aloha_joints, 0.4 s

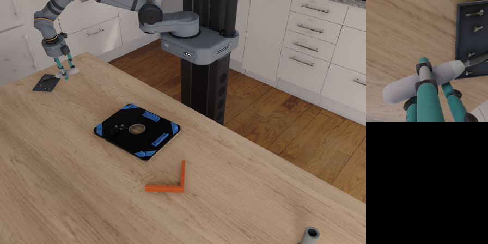R joints 35 5 57 76 -30 61 -119, 485 -404 811, -19 -9 -98, 94 -30 -15, 45. Torso joints 732. Base. Camera 1132 963 1651, -57 -52 -64, -67 74 0
[0.604, 0.082, 0.997, 1.334, -0.528, 1.068, -2.084, 0.35, 0.732, 0.000, 0.000, 0.000]

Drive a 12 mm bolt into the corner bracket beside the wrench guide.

[0.603, 0.082, 1.003, 1.327, -0.528, 1.062, -2.077, 0.24, 0.732, 0.000, 0.000, 0.000]
